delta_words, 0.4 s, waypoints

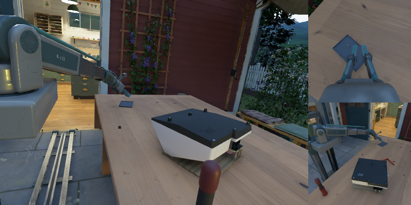R -164 314 1286, 54 62 57, 72 0 -69, 11. Base. Camera 1163, 3 26 96, 100 -10 0

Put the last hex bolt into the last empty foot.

R left 23 down 41 away 37 tipaway 2 ccw 9 tipright 2
